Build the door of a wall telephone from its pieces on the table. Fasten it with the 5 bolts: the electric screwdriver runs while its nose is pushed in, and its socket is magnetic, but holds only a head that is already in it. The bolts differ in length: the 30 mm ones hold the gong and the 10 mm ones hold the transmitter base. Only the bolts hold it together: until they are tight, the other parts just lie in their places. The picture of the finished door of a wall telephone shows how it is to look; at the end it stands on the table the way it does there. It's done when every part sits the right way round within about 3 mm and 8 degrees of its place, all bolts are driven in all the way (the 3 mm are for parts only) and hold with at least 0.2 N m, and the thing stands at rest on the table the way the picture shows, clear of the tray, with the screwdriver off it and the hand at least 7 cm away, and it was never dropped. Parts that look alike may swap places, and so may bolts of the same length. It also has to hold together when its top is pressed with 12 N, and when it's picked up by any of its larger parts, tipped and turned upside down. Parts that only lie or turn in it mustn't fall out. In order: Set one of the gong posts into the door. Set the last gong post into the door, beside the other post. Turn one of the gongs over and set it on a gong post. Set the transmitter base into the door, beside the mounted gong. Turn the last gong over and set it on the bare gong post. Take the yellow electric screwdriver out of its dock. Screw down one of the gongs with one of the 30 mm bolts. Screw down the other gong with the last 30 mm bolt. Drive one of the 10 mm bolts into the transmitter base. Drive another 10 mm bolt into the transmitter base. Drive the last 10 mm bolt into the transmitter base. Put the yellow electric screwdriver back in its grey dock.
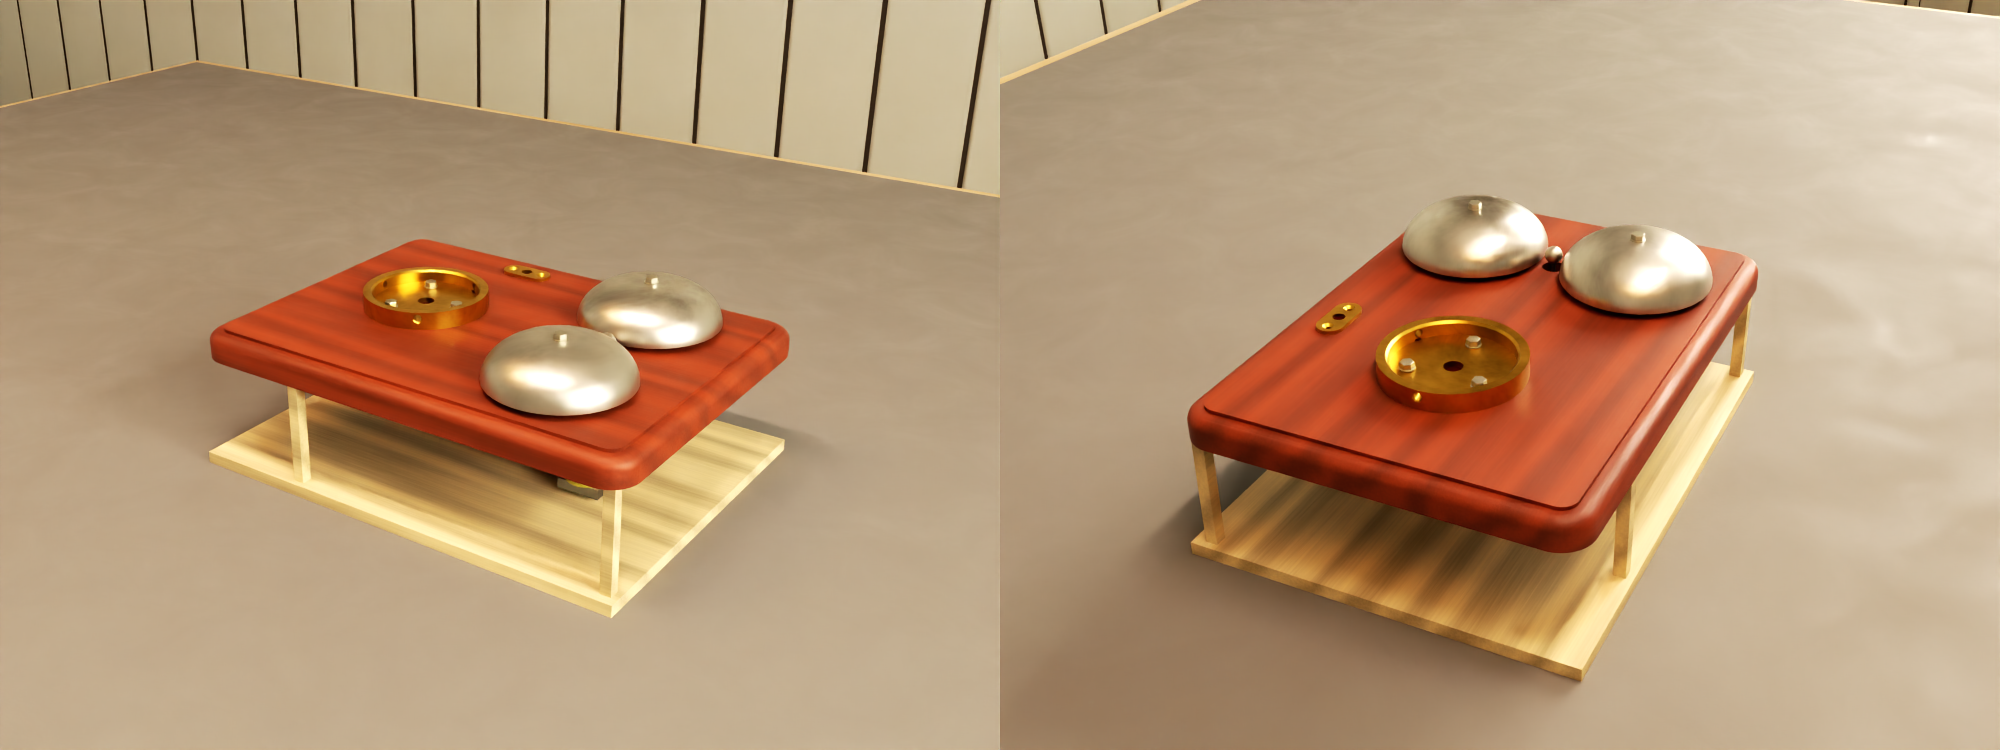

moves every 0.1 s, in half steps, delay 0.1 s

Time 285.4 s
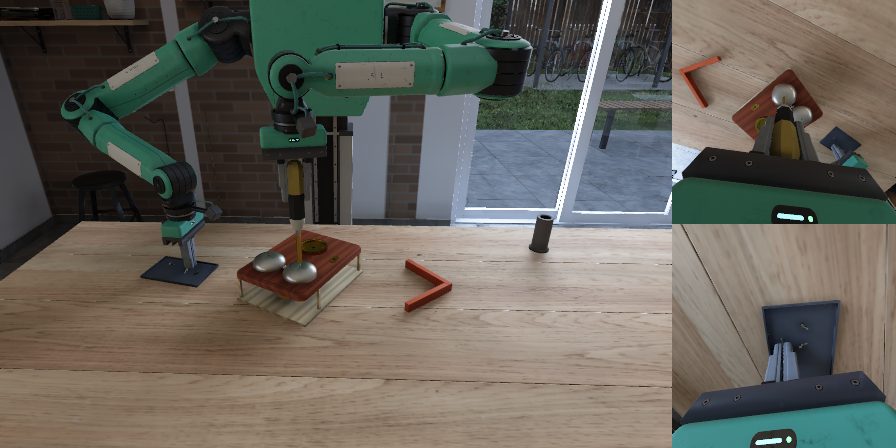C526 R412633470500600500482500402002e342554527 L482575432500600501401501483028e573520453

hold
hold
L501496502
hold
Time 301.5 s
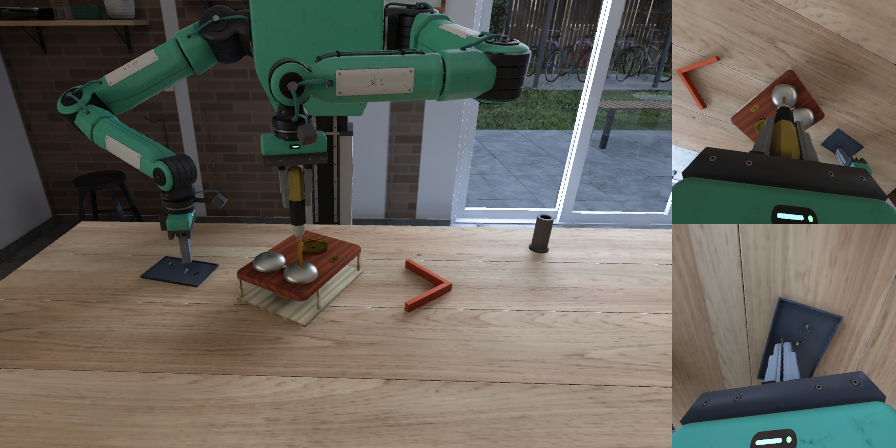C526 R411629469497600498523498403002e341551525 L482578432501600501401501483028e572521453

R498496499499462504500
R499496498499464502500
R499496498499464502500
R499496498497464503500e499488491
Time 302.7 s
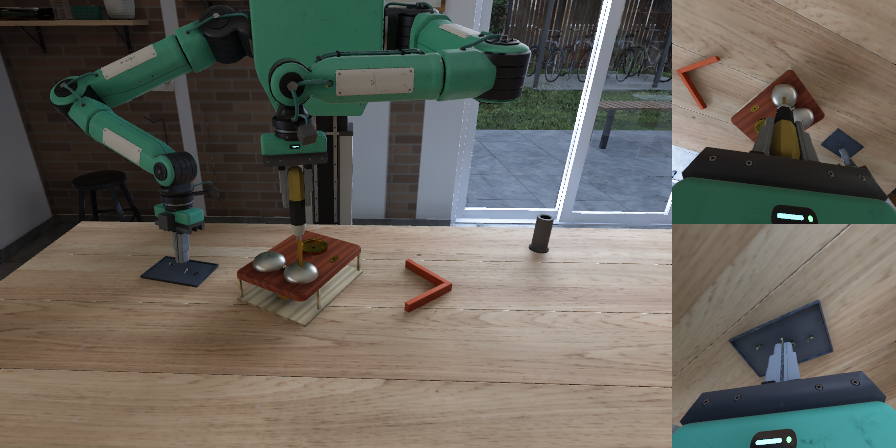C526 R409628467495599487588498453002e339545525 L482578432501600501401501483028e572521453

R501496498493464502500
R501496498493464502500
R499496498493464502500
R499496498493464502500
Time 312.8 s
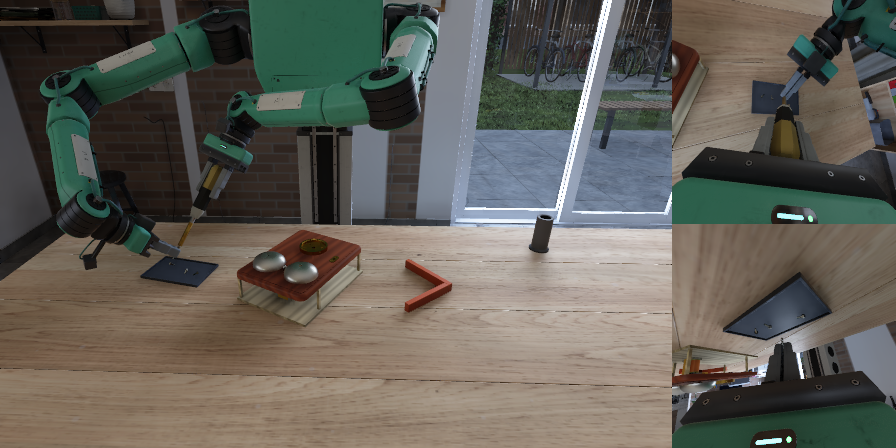C526 R407622466555567550433500574002e342541513 L423592482455580459413473541028e526534456

hold
L501500502
L500500500
hold
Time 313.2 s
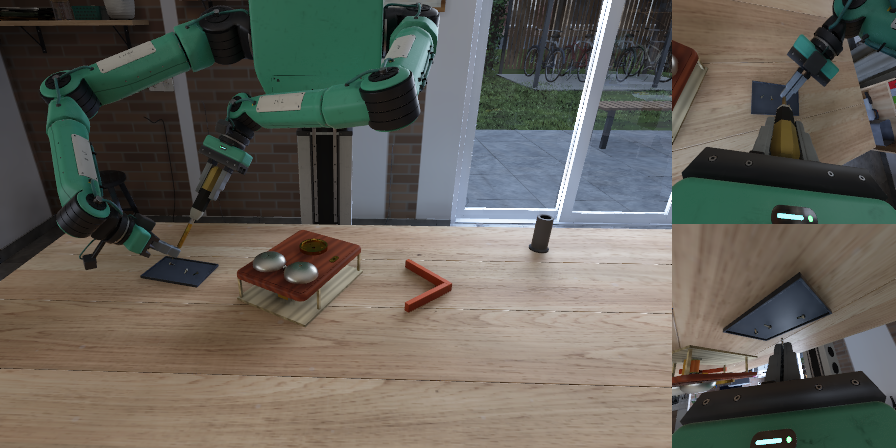C526 R407622466555567550433500574002e342541513 L423593482455579459413473541028e526534457

hold
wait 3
L501500502
hold
hold
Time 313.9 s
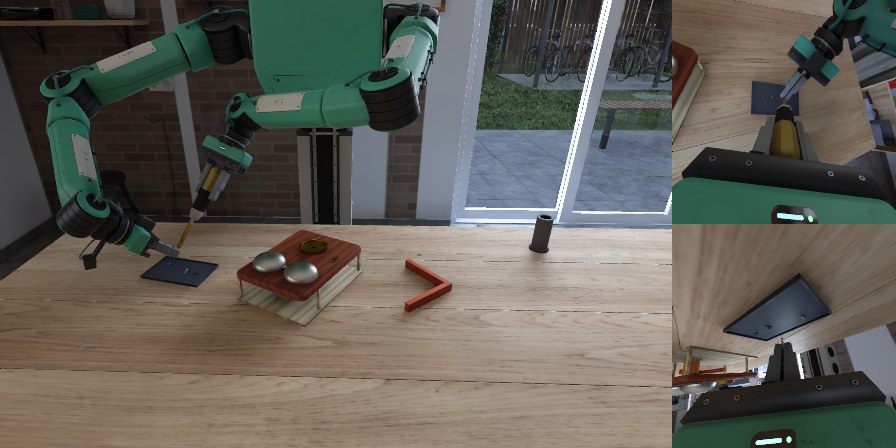C526 R407622466555567550433500574002e342540513 L423593482455579459413473541028e526534457

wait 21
L500502500
L497506497
L495508496
R503494503501500498500 L495508496
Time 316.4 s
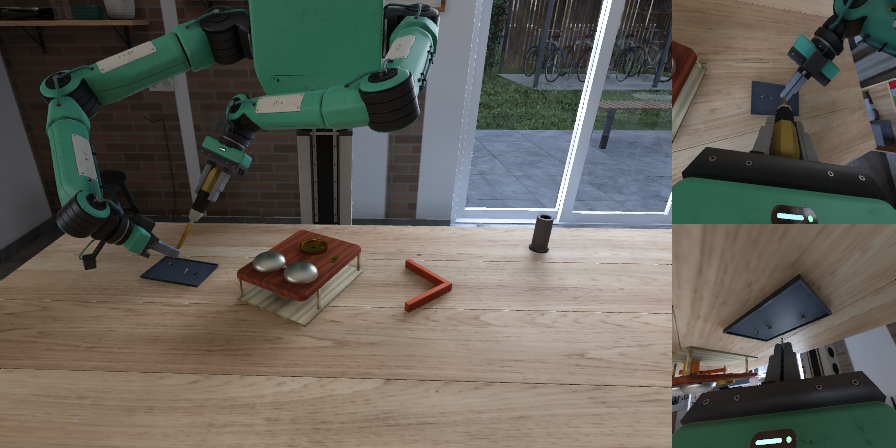C526 R407622466554568550433500574002e342541513 L423594481456580459413473541028e526535457

hold
L500500500
L504496501
R506494502 L507492504
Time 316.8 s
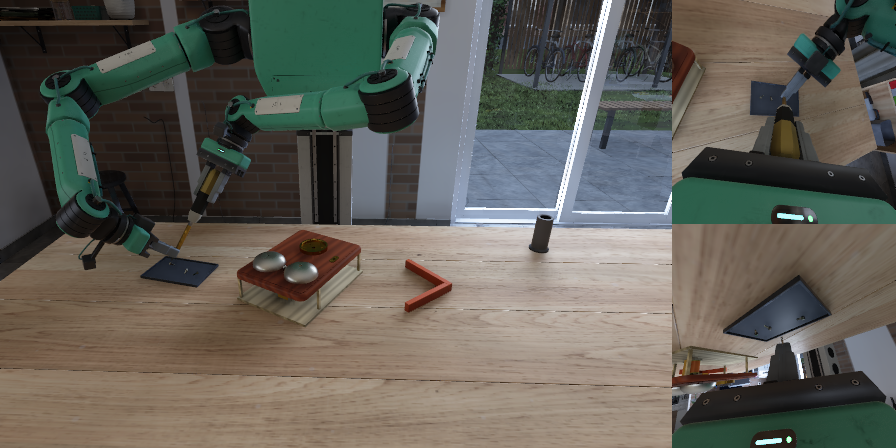C526 R407622466555568549433500574000e342540513 L422594481456580459413473541028e526535457

L505494504
hold
hold
hold
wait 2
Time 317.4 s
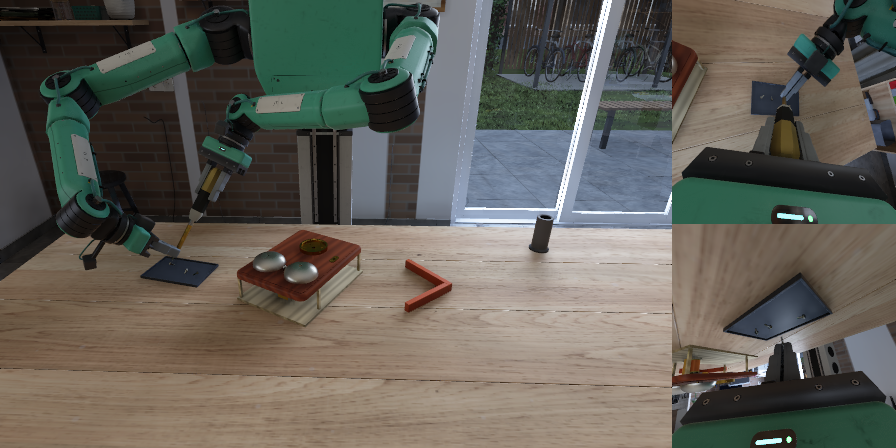C526 R407622466555567550433500574002e342541513 L423593481456580459413473541028e526535457

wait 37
R503498503500500500514
R503498503500500500508
hold
hold
R500496500499500502500 L505492504e501490498
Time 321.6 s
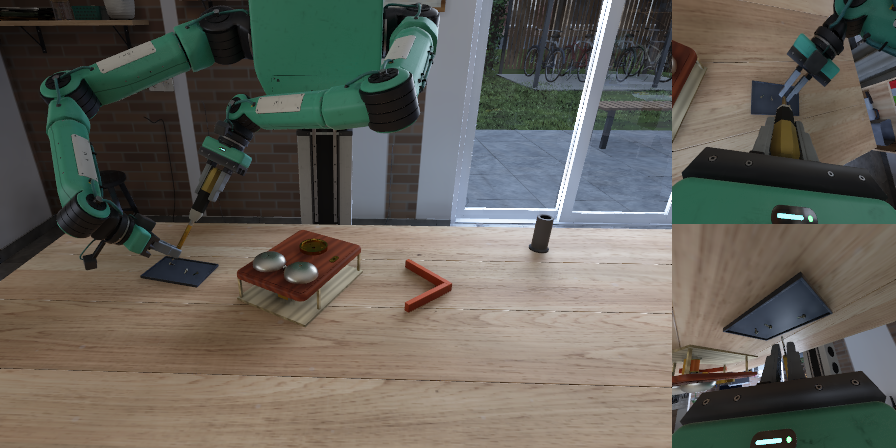C526 R407622466555567550433500574010e342541513 L423594481455580459413473541028e526535457

R498488493496502505500 L514476508
R498484487493504510500 L527460506501500498500
R505492489488508519500 L543448488509494492500
R513500491482512526500 L552438466517488486500e546456480
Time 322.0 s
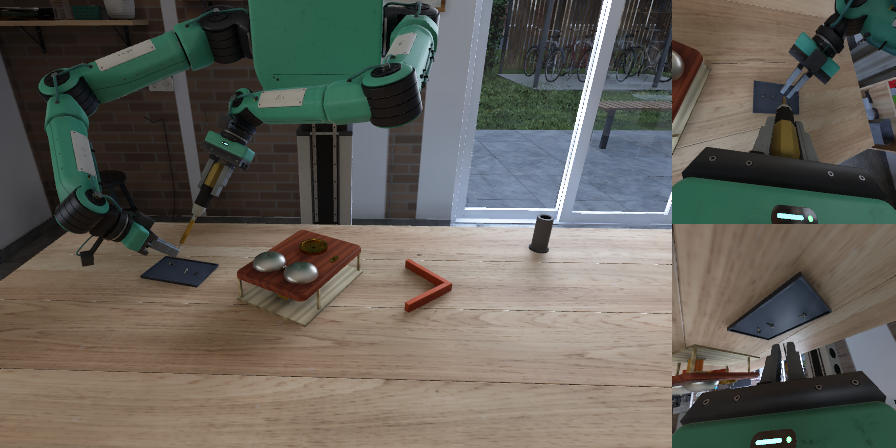C526 R406620465553570547434499575010e341539513 L426589482456580460413473541028e528532456

R516506495481514530500 L556438452522486484500
R516506495481514530500 L556438446522484484500
R518506495481514528500 L557440442522484484500
R518506495481514528500 L557440442524486484500e549458490
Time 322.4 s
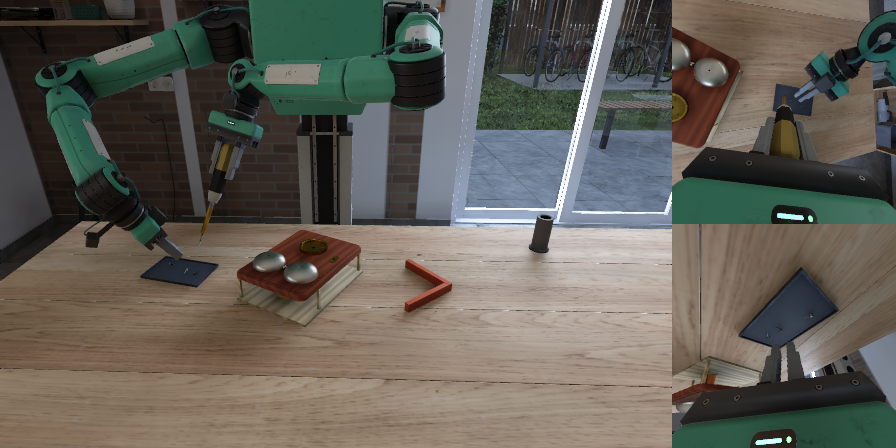C526 R409622463540586532442496581010e340535515 L437577472470590469406479528028e539523452

R516504495481512530500 L560446441524484484500
R516502496479512529500 L562454441522484482500
R516504496479514529500 L563464438522484482500
R514506496481514530500 L564474434522484482500
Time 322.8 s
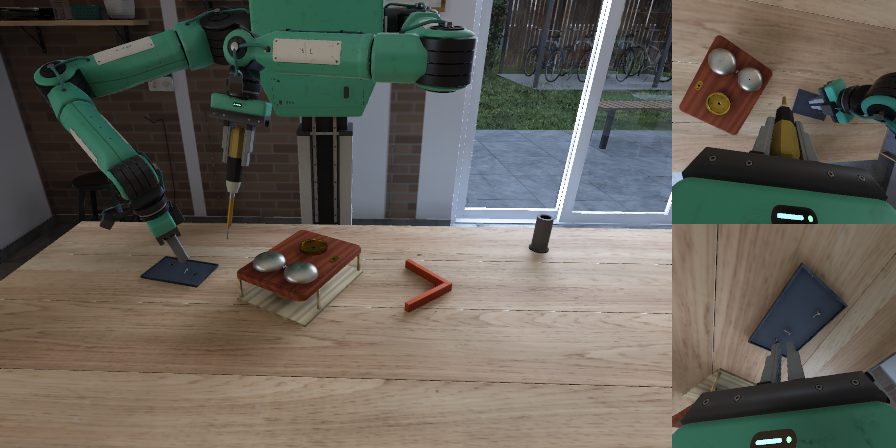C526 R413623461522596516451497587010e340535514 L450566459486598484402488514028e549515450

R512506495481514530500 L564490436522486484500
R511512497484512524500 L554506445519488487500
R510526501492506514500 L535522469511492493500
R510530503 L514528490503498497500
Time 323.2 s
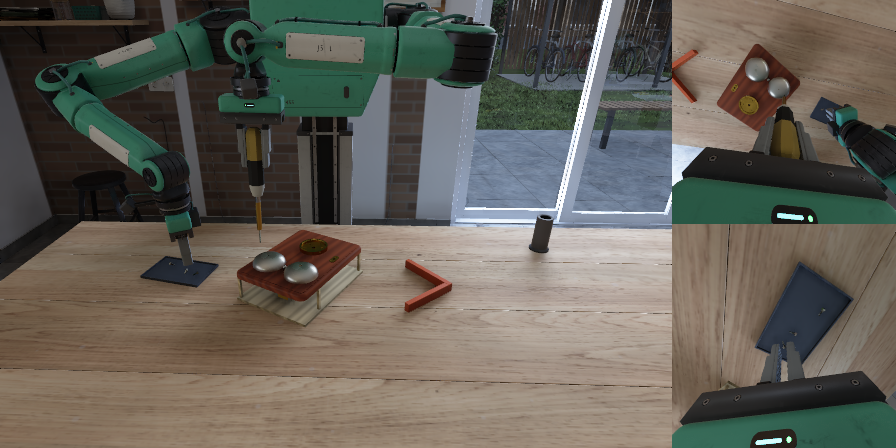C526 R415625460503600501461500592010e343537509 L463564445499600499400499502028e556514450

R506518502499500502500 L504518499
R503504503
Re502494494
hold
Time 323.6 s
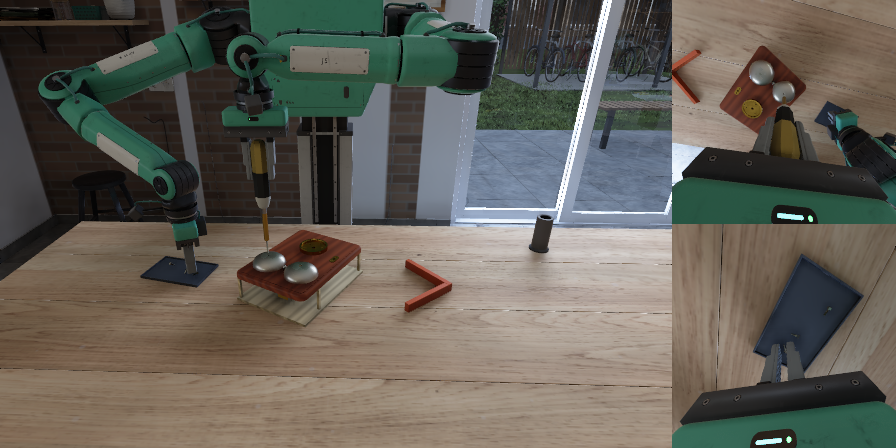C526 R416630460500600500461500592010e345539507 L464569444500600501400500501028e557517450

hold
hold
hold
hold
hold
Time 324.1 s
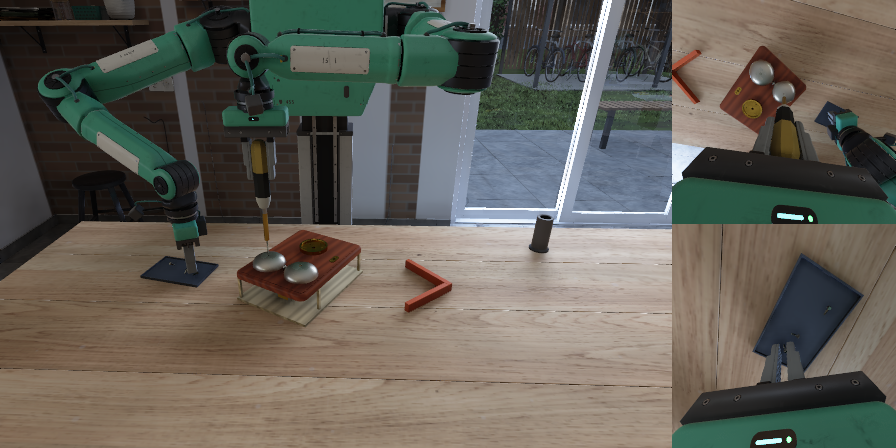C526 R417630460500600500461500592010e345539507 L464569443500600501400500501028e557517450

hold
hold
hold
hold
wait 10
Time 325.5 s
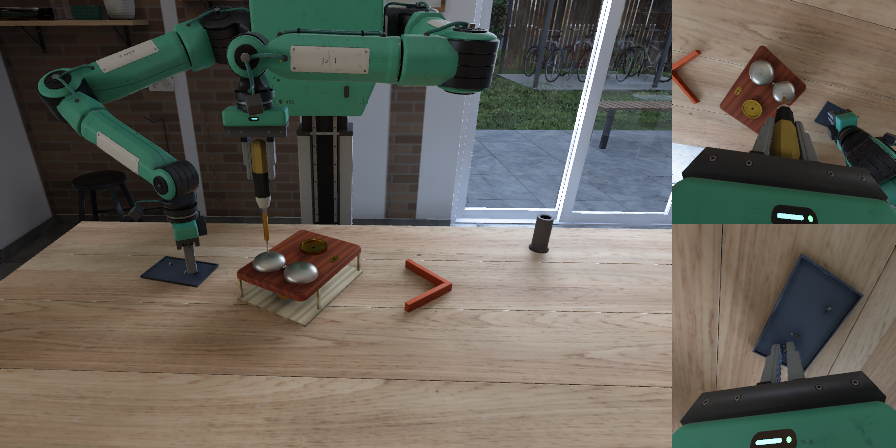C526 R417630460500600500461500592010e345539507 L464569443500600501400500501028e557517450

hold
hold
hold
hold
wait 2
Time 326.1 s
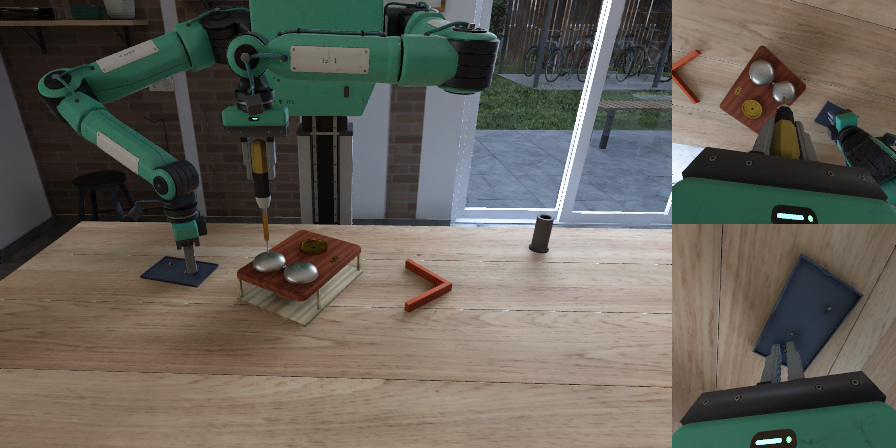C526 R417630460500600500461500592010e345539507 L464569443500600501400500501028e557517450

hold
hold
hold
hold
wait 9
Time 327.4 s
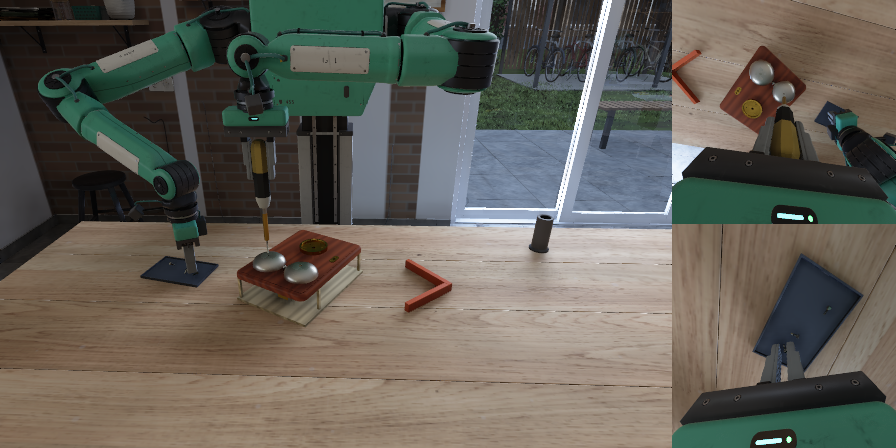C526 R417630460500600500461500592010e345539507 L464569443500600501400500501028e557517450

hold
hold
hold
hold
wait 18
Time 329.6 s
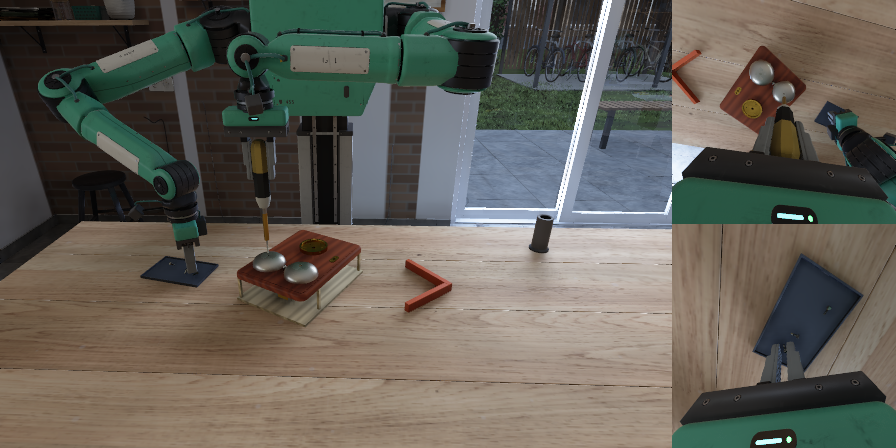C526 R417630460500600500461500592010e345539507 L464569443500600501400500501028e557517450

hold
hold
hold
hold
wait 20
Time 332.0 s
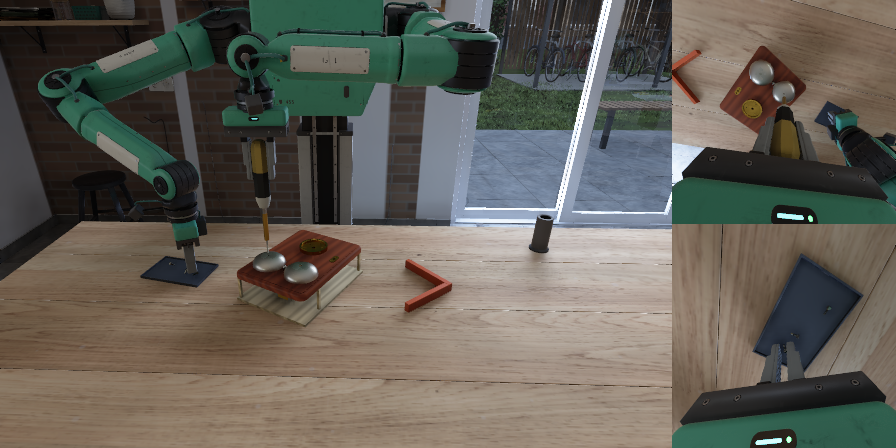C526 R417630460500600500461500592010e345539507 L464569443500600501400500501028e557517450

hold
hold
hold
hold
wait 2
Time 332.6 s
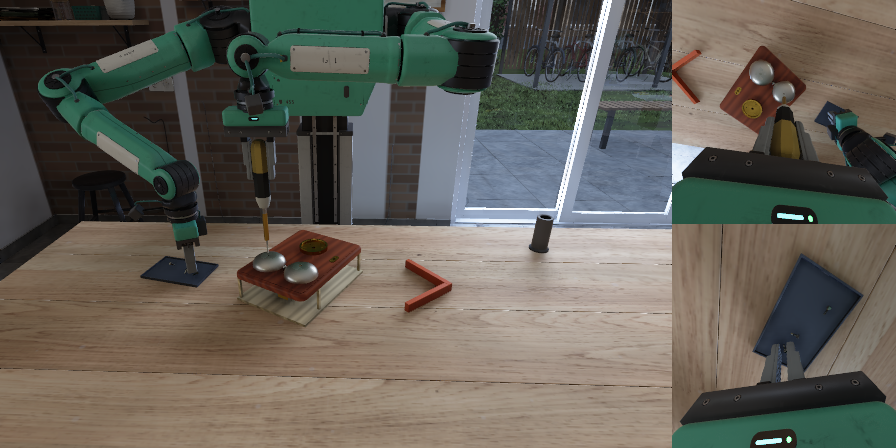C526 R417630460500600500461500592010e345539507 L464569443500600501400500501028e557517450

hold
R502500501500496500503
R500504500498486499503
R498506499498478499496
R498506499500484500500
